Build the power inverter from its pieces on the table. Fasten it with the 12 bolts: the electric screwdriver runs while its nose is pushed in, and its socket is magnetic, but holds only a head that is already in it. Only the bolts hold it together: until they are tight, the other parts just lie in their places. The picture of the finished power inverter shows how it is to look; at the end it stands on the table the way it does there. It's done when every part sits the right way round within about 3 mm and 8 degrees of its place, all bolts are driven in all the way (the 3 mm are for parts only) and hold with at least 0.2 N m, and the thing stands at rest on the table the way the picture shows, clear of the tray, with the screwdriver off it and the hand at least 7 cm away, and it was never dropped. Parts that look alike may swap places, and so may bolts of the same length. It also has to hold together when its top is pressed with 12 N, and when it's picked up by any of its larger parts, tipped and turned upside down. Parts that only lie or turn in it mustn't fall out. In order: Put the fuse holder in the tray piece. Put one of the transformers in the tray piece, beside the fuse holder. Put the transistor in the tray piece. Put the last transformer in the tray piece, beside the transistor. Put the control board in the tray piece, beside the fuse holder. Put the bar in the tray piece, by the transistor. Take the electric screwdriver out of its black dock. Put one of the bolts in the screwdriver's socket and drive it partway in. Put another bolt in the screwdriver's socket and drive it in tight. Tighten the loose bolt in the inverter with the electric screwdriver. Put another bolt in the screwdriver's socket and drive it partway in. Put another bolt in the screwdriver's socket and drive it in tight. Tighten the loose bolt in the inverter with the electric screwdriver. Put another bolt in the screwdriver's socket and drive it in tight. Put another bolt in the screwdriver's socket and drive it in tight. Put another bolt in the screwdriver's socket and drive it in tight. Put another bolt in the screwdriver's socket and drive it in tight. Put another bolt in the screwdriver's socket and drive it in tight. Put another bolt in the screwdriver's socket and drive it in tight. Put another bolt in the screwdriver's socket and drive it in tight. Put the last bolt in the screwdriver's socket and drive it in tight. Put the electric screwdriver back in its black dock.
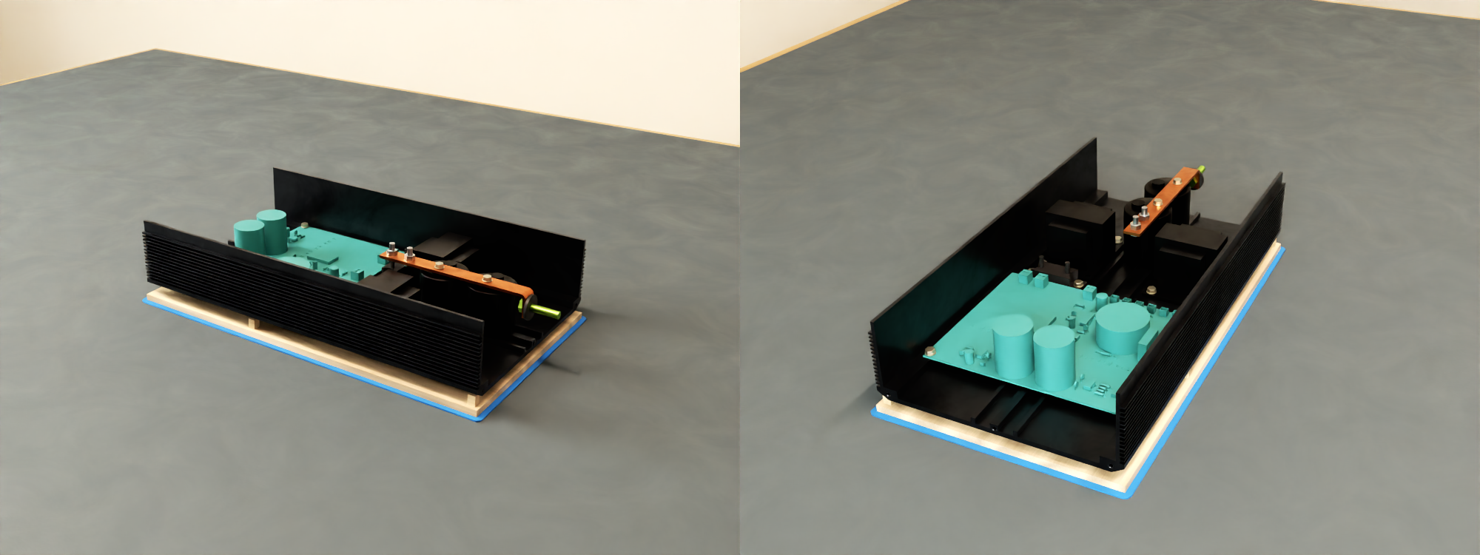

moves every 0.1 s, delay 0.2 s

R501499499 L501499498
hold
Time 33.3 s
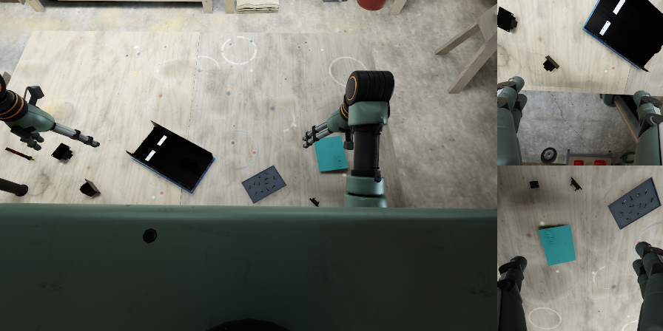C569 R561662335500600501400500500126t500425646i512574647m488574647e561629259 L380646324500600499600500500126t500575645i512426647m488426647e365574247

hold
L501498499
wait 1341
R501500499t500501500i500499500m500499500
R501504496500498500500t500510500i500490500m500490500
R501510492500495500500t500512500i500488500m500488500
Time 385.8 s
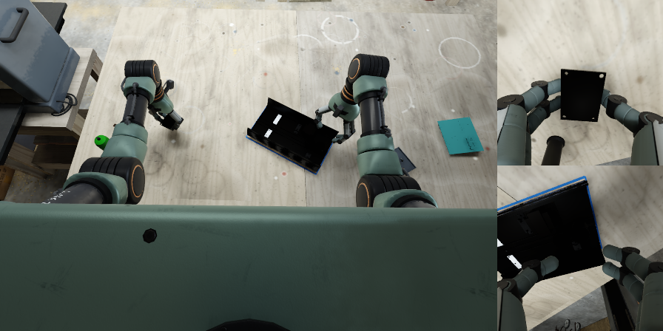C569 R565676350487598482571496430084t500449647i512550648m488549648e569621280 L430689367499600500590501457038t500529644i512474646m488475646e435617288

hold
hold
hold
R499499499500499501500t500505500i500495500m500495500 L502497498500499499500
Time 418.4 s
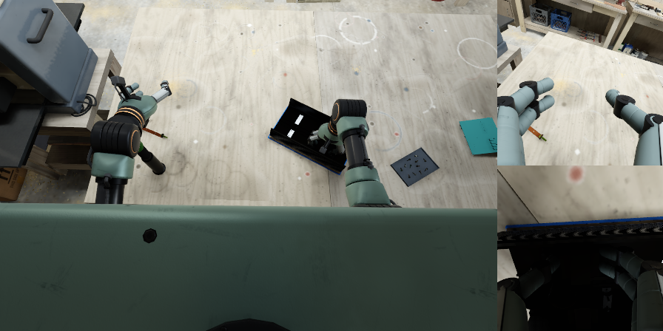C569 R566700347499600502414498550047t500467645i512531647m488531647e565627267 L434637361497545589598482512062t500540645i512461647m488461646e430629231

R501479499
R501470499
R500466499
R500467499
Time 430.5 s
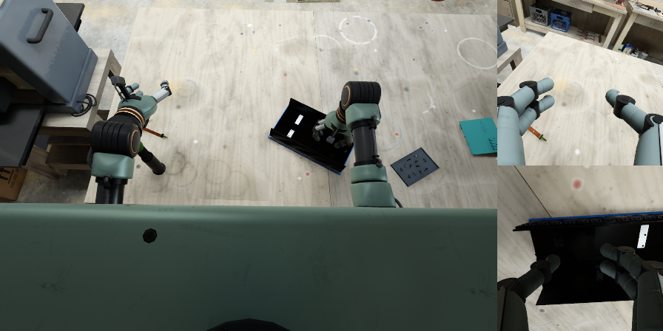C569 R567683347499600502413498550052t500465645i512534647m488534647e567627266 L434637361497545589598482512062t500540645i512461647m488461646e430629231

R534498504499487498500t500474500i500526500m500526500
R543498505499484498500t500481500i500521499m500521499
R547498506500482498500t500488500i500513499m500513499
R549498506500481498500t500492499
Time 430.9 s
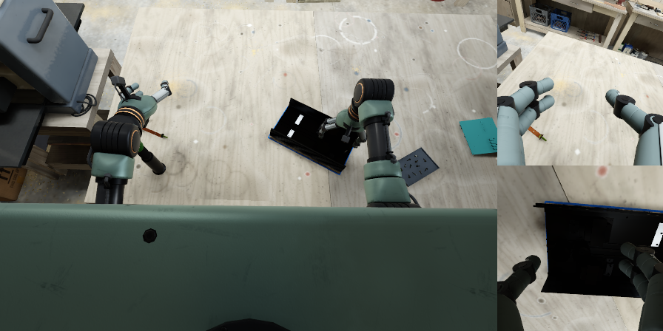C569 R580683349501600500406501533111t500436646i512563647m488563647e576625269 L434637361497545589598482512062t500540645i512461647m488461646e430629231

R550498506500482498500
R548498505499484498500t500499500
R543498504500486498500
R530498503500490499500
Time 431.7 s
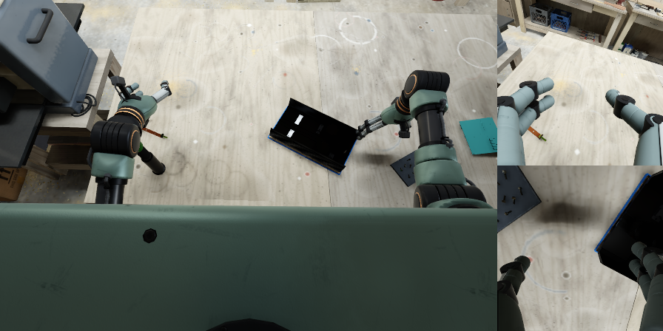C569 R611682353504600500400504496122t500429646i512569646m488569646e594617275 L434636361497545589598482512062t500540645i512461647m488461646e429629231

hold
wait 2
B500495500
B501487500
B503477500
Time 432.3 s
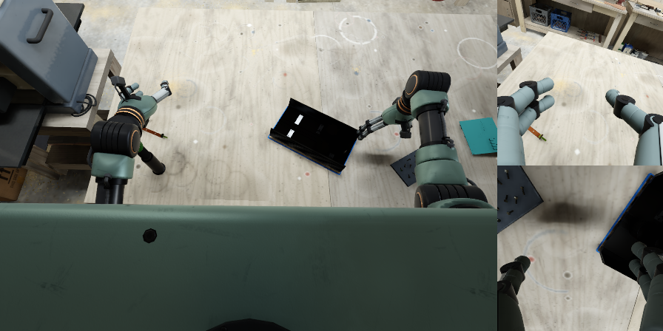C569 R612682353505600501400505496122t500429646i512569646m488569646e594617275 L434637361497545589598482512062t500540645i512461647m488461646e430629231

B504468500
B504459500
B504452500
R501499499 B505445500
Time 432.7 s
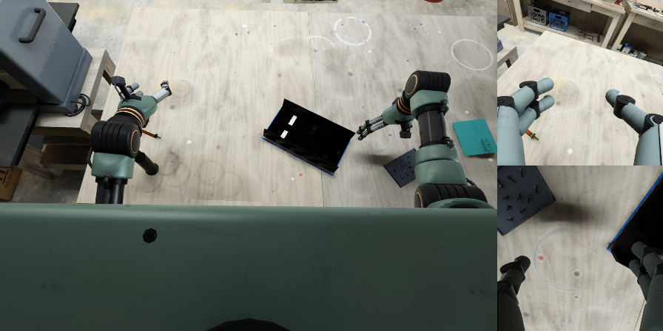C569 R612682353505600501400505496122t500429646i512569646m488569646e597617275 L434637361498545589598482512062t500540645i512461647m488461646e433629231

B506440500
B506436500
B506433500
B507432500
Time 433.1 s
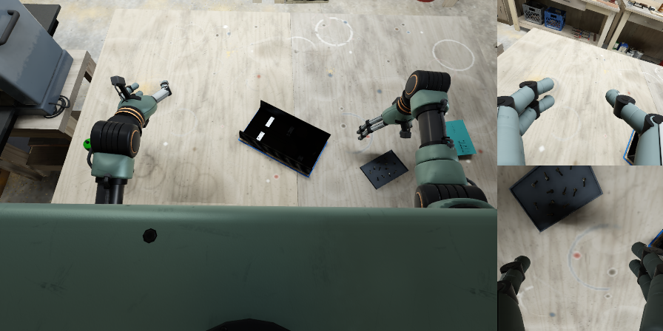C569 R612682353505600501400505496122t500429646i512569646m488569646e598617276 L434637361497545589598482512062t500540645i512461647m488461646e434629231

B507432500
B507431500
B506434500
B506438500
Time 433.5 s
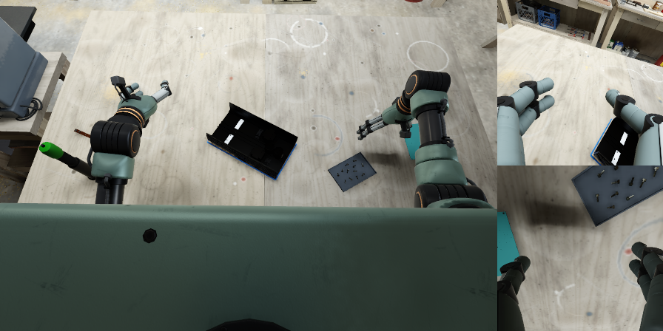C569 R611682353505600501400505496122t500429646i512569646m488569646e597617275 L434637361497545589598482512062t500540645i512461647m488461646e433629231

B506443500
B505449500
B504457500
B503466500
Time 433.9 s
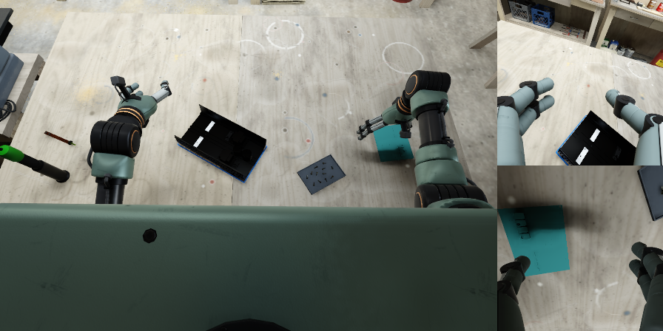C569 R611683353505600501400505496122t500429646i512569646m488569646e595617275 L433636361497545589598482512062t500540645i512461647m488461646e431629231

B503474500
B502482500
B501492500
hold
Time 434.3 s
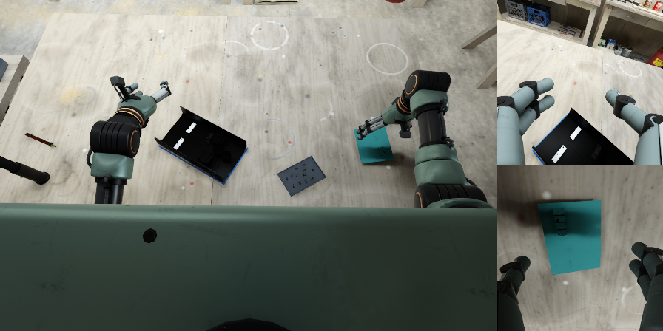C569 R611682353505600501400505496122t500429646i512569646m488569646e593617275 L433636361497545589598482512062t500540645i512461647m488461646e428629231

hold
hold
hold
hold
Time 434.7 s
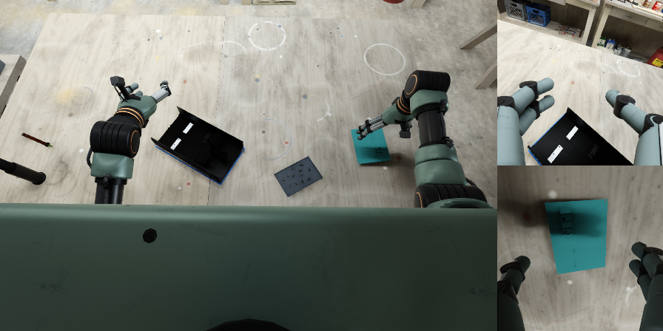C569 R611682353505600501400505496122t500429646i512569646m488569646e594617275 L434637361497545589598482512062t500540645i512461647m488461646e430629231

hold
hold
hold
hold
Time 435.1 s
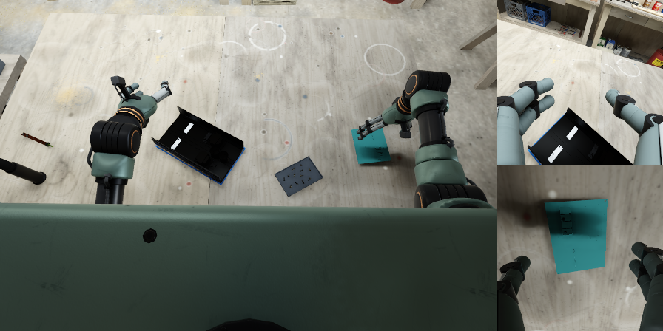C569 R611682353505600501400505496122t500429646i512569646m488569646e593617275 L434636361497545589598482512062t500540645i512461647m488461646e429629231

hold
hold
R498503499
R496507500
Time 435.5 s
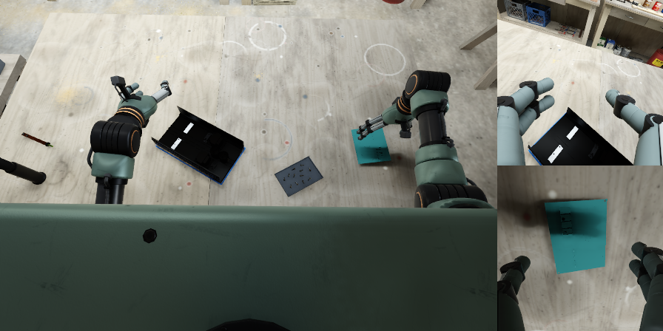C569 R611682353505600501400505496122t500429646i512569646m488569646e594617275 L434636361497545589598482512062t500540645i512461647m488461646e429629231

R494511500500499500500
R494514500
R494512500
R496508500
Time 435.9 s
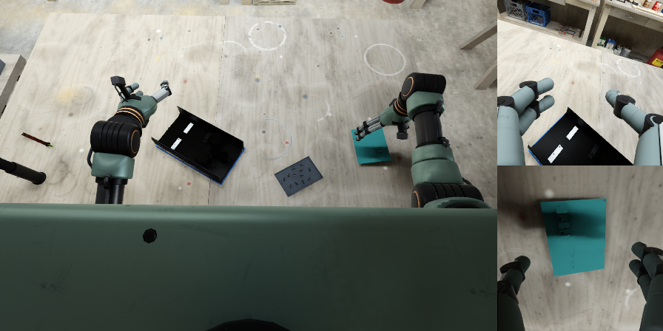C569 R610686353505600500400505496122t500429646i512569646m488569646e591617276 L434636361497545589598482512062t500540645i512461647m488461646e429629231

R498504500
hold
hold
hold
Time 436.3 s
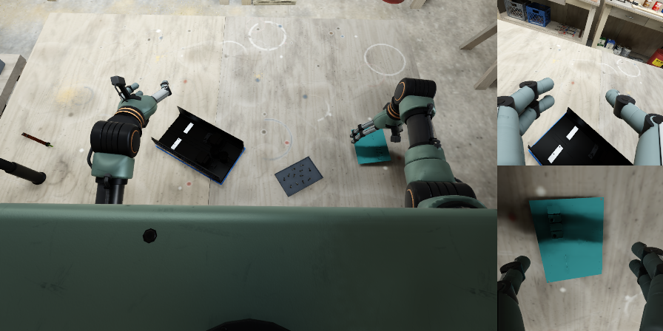C569 R609690354505600500400505496122t500429646i512569646m488569646e590617277 L434636361497545589598482512062t500540645i512461647m488461646e429629231

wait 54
R500501499
R502505498500499499500
R504512499
R506518499501500499500
R507521500
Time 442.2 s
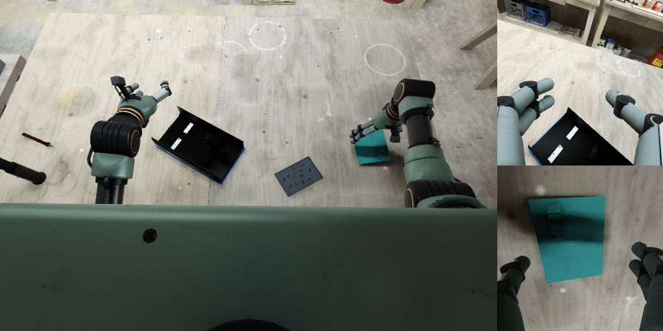C569 R609692353505600500400505495122t500429646i512569646m488569646e589617278 L434636361497545589598482512062t500540645i512461647m488461646e429629231

R507521499501500499500
R505518498
R502514498
R500508499
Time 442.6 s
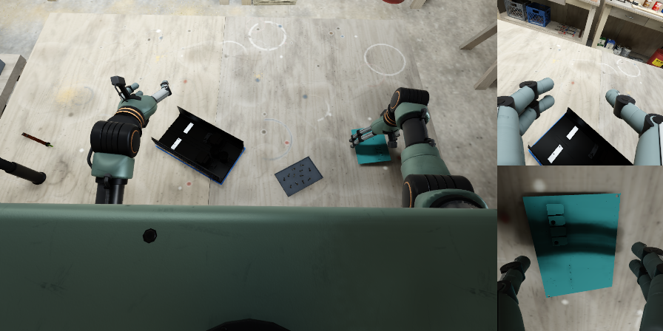C569 R612701354506600501400506495122t500429646i512569646m488569646e588616281 L434637361497545589598482512062t500540645i512461647m488461646e429629231

R500504500
R500502499
hold
R499499499
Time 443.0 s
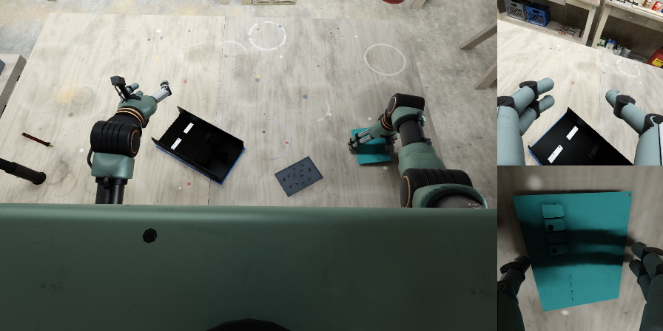C569 R613705354507600502400507495122t500429646i512569646m488569646e588615283 L434636361497545589598482512062t500540645i512461647m488461646e429629231

hold
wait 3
R500501499
R501502499
R501502499
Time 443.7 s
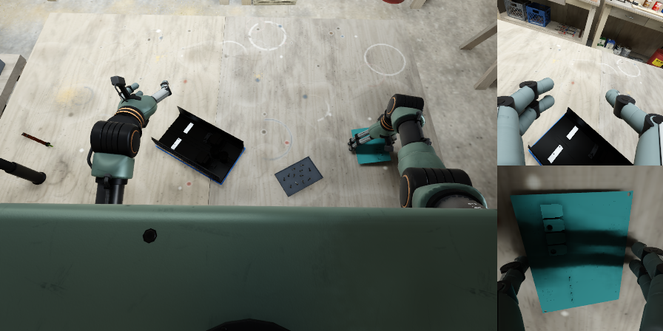C569 R613705353507600502400507495122t500429646i512569646m488569646e588615283 L434637361497545589598482512062t500540645i512461647m488461646e429629231

R501502499
R500501499
R499499499
hold
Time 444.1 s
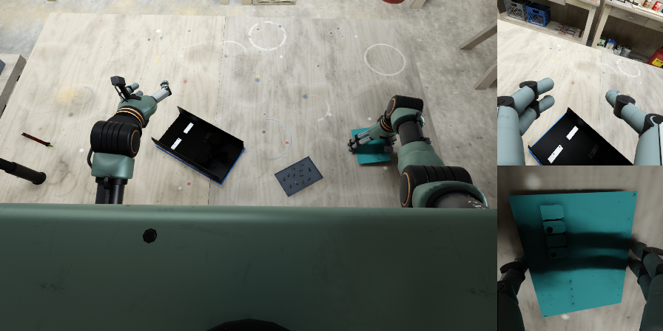C569 R613707354506600502400506495123t500429646i512569646m488569646e588614284 L434636361497545589598482512062t500540645i512461647m488461646e429629231

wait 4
Rt500501500i500499501m500498501
Rt500510499i500490500m500490500
Rt500512500i500488500m500488500
R500499499500500499500t500510500i500488500m500489500
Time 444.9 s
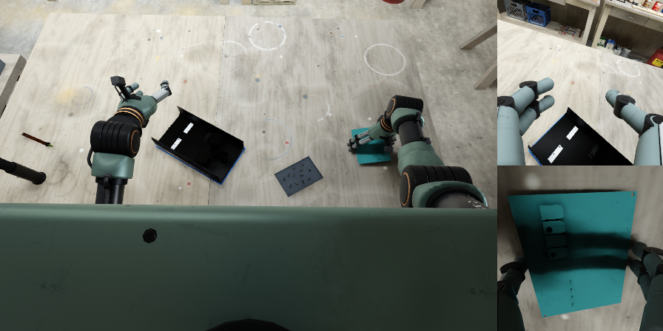C569 R613706353506600502400506495121t500430646i512569647m488569647e588615284 L434636361497545589598482512062t500540645i512461647m488461646e429629231

Rt500506500i500495500m500495500
Rt500498501i500498501
Rt500503502i500493501m500493501
Rt500511503i500488502m500488502
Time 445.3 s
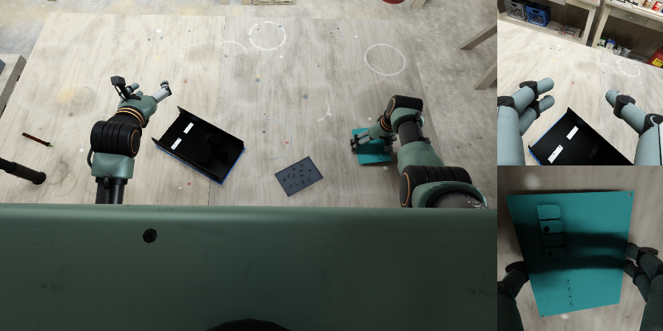C569 R613706353507600501400507495102t500440645i512559646m488559646e588615284 L434637361497545589598482512062t500540645i512461647m488461646e429629231

Rt500515503
Rt500517501i500484501m500485501
Rm500484501
R500497499t500514501
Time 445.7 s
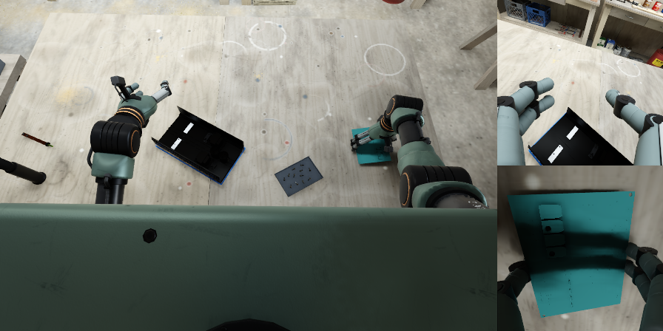C569 R613706353507600501400507495101t500441647i512559647m488559647e588615284 L434637361497545589598482512062t500540645i512461647m488461646e429629231

R500493500
R500488500
R500484499
R499481498
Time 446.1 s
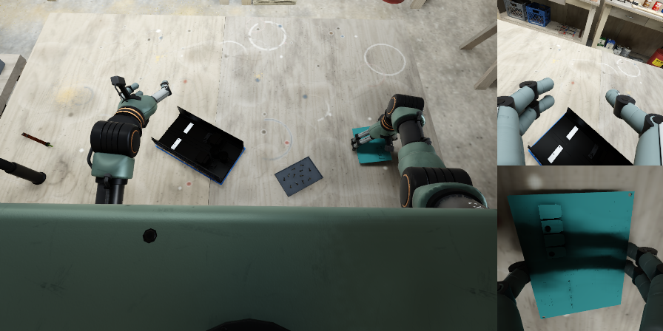C569 R613704354507600502400507495100t500441646i512558647m488558647e588615282 L434637361497545589598482512062t500540645i512461647m488461646e429629231

R499477499
R500478499
R500483499
R499489498
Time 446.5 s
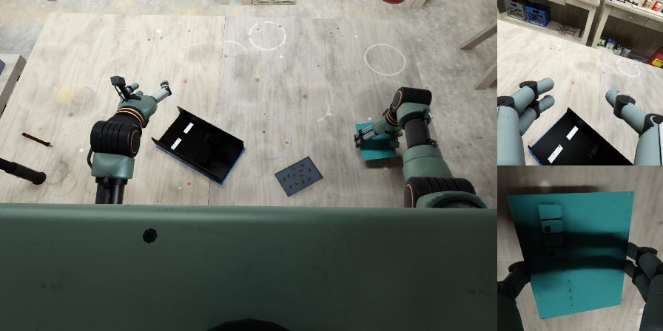C569 R613695354507600502400507495100t500441646i512558646m488558647e590617278 L434636361497545589598482512062t500540645i512461647m488461646e429629231

R500494499
hold
hold
hold
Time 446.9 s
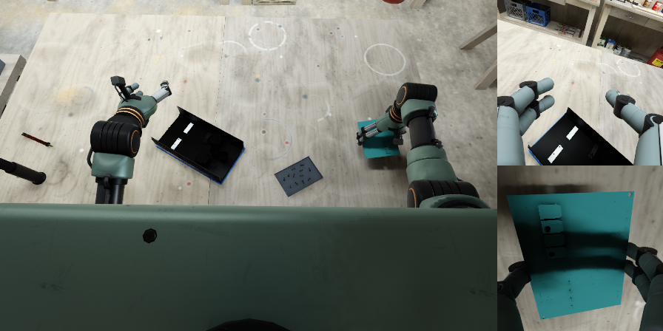C569 R613693353507600501400507495100t500441646i512558646m488558647e591617277 L434637361497545589598482512062t500540645i512461647m488461646e429629231

hold
Rt500514501
hold
R499499499
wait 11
R496497498500499502500 L502500498498500498500
R490495497499498505500 L505502496494501495500
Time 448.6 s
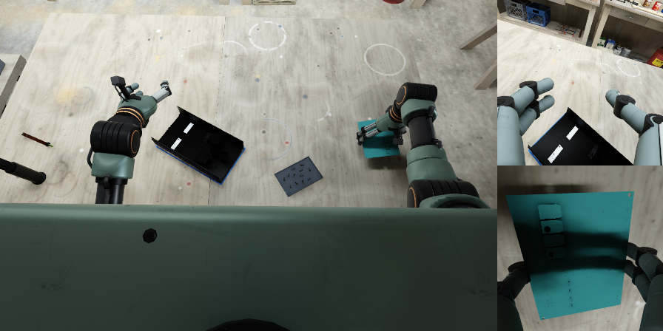C569 R613693353507600502400507495100t500441646i512558646m488558647e591617277 L434636361497545589598482512062t500540645i512461647m488461646e429629231

R480493494498496509500 L511506494487502489500
R469489492498493515500 L517509492480502483500
R461486490498491519500 L522512489475503478500
R455484488498490522500 L527516487471504473500
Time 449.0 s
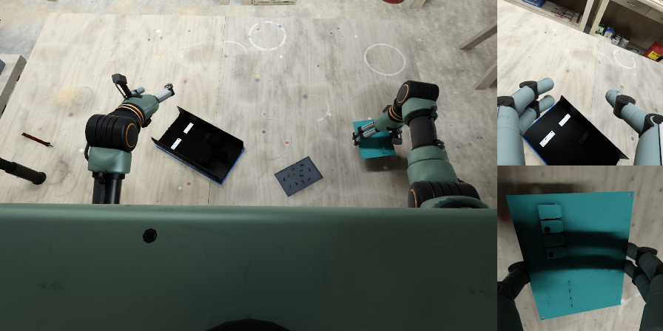C569 R604690351493600499401493489100t500441646i512558646m488558647e591617276 L439640358507560580594469515062t500540645i512461647m488461646e428629236

R453483488498489523500 L528518486469505471500
R452483489499489524500 L528518485469506470500
R452485490500490524500 L528519485471506470500
R453486489501491524500 L529520485472505469500
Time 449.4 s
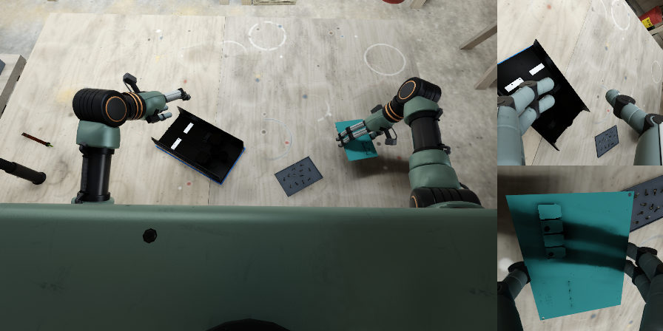C569 R584683347462592493411462474100t500441646i512558646m488558647e592618273 L452648352541578547577442529062t500540645i512461647m488461646e420628249

R452486488502491525500 L530522484472505467500
R454487488503492525500 L530523485474505466500
R455488489504493524500 L530523485477504466500
R456488490504493523500 L529522484480503467500
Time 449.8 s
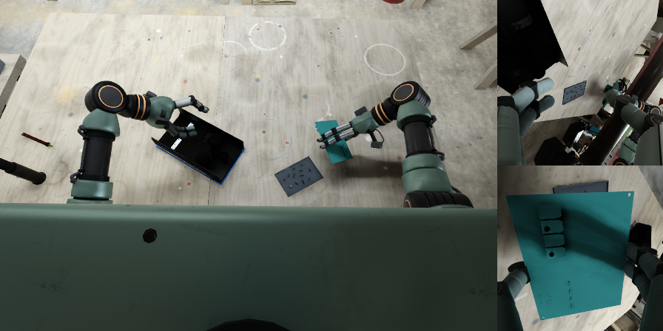C569 R563677342433573489435434462100t500441646i512558646m488558647e589620272 L467657345579560513547428551062t500540645i512461647m488461646e420627257

R455487490505494522500 L528521485482502468500
R454486490506495523500 L526519486485501470500
R452486490507496524500 L521515488488500476500
R452487490507497524500 L513510492492500484500
